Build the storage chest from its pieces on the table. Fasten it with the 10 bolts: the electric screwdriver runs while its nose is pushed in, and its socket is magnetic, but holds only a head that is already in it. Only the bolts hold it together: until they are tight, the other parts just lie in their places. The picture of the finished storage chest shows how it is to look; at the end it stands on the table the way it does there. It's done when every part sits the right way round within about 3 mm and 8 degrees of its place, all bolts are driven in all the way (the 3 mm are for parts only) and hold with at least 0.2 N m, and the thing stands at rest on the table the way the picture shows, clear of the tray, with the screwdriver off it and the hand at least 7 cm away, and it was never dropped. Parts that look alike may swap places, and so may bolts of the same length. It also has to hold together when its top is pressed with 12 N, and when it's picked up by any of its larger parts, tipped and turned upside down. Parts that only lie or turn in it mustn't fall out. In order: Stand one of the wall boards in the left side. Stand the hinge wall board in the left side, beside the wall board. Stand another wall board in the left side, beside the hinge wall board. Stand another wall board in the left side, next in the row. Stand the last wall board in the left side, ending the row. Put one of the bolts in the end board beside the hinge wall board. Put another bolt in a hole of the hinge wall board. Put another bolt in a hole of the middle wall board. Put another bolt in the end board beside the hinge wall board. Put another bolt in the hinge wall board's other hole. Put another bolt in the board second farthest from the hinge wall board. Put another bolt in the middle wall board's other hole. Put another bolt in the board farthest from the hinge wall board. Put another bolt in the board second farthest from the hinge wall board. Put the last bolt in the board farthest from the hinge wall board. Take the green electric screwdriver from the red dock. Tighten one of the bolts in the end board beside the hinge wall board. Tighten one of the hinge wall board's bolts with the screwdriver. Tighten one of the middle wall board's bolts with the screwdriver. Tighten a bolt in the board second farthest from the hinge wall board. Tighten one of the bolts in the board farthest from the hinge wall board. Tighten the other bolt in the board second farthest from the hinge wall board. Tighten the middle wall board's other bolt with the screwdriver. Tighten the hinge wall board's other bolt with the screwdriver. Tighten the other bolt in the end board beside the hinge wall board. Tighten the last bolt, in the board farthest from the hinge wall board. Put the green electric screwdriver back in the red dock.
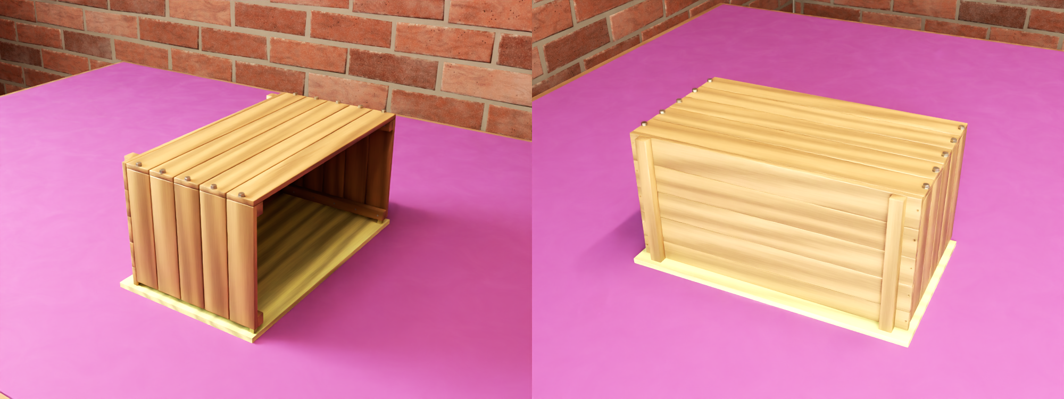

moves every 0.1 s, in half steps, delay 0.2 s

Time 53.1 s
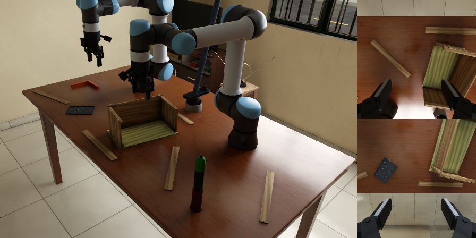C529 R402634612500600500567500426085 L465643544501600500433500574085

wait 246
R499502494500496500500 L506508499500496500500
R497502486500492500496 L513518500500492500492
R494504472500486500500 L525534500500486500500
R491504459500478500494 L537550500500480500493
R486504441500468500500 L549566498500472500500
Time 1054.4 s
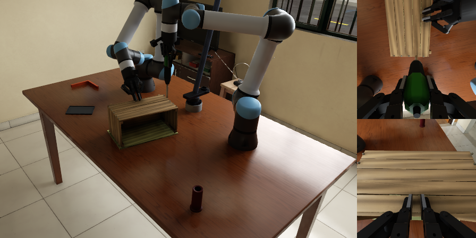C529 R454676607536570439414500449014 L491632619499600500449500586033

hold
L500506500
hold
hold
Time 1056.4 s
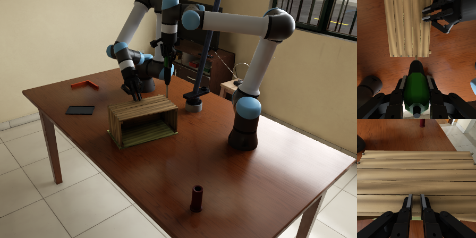C529 R454676607536570439414500449014 L491633619499600500449500586033

hold
hold
hold
hold
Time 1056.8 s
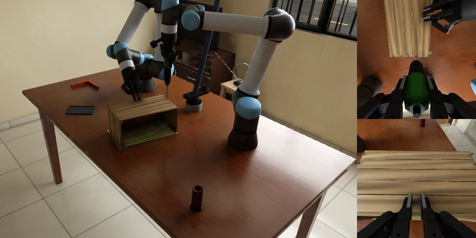C529 R454676607536570439414500449014 L491633619499600500449500586033

hold
hold
hold
hold
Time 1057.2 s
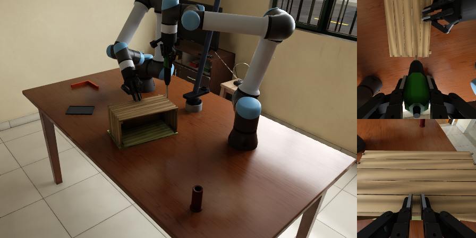C529 R454676607536570439414500449014 L491633619499600500449500586033

hold
hold
L500506500
hold
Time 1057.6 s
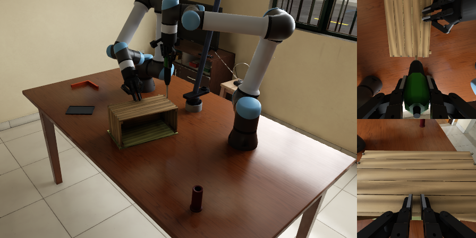C529 R454676607536570439414500449014 L491633619499600500449500586033

L502506499
hold
hold
L500508500
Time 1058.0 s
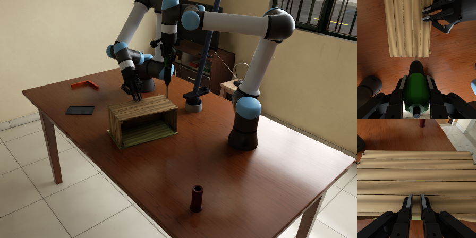C529 R454676607536570439414500449014 L491634619499600500448500586033

hold
L500508500
L500504500
hold
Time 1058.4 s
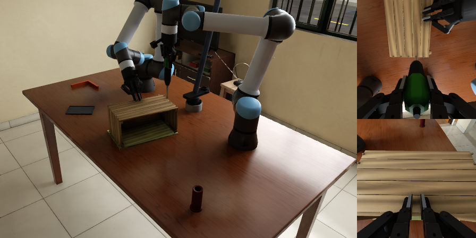C529 R454676607536570439414500449014 L491634619499600500449500586033

L500508500
hold
L500506500
hold
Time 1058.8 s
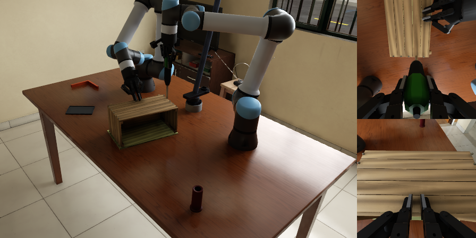C529 R454676607536570439414500449014 L491634619499600500449500586033

hold
L500502500
L501496502
L501490502
L502484499
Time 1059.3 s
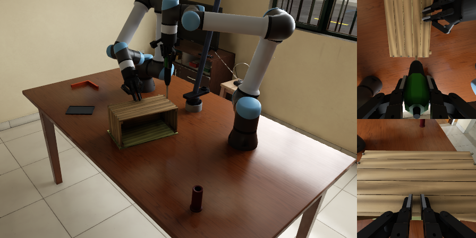C529 R454676607536570439414500449014 L491633619499600500449500586033

L502474499
L499470503
L492476511
L486486521
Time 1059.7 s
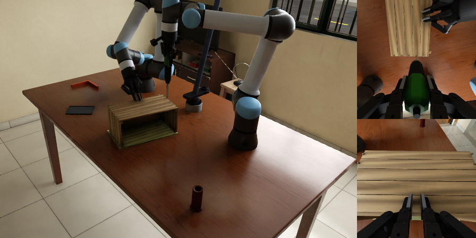C529 R454676607536570439414500449014 L491630619499600500449500586033

L482494530
L481502536
L487508523
L495510512
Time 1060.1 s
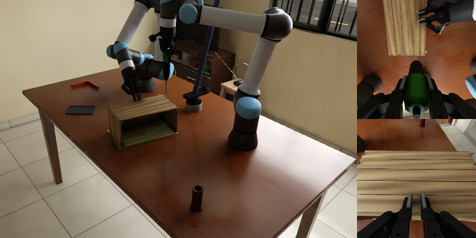C529 R454676607536570439414500449014 L488627624499600499449500586033

L499504503
hold
hold
L500498500
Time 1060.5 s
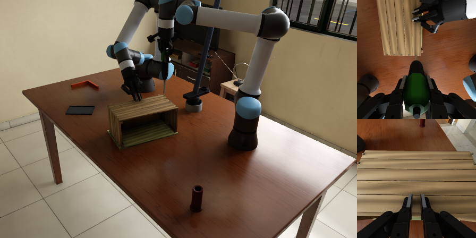C529 R454676607536570439414500449014 L487629627499600500449500586033

hold
hold
hold
hold
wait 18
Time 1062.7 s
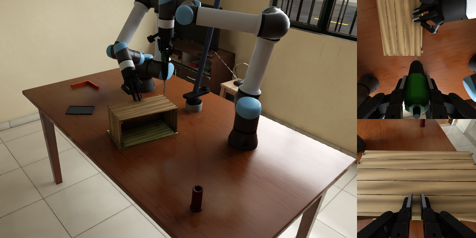C529 R454676607536570439414500449014 L487629627499600500449500586033

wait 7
L500498500
L501502497
L501506497
L500508500
L500508500
L500508500
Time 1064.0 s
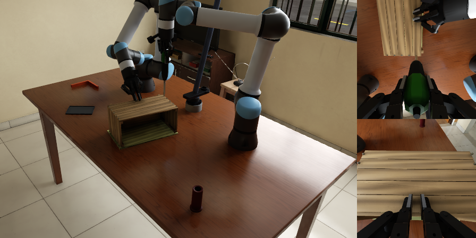C529 R454676607537570439414500449014 L487631626499600500449500586033

L502508499
hold
L500506500
hold
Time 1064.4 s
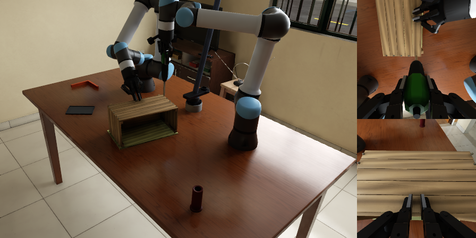C529 R454676607536570439414500449014 L487632626499600500449500586033

hold
L500506500
hold
hold
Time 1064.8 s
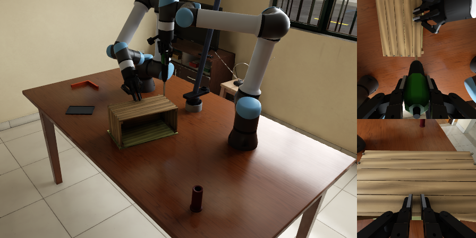C529 R454676607536570439414500449014 L487632626499600499449500586033

L501506502
hold
L500506500
L500506500
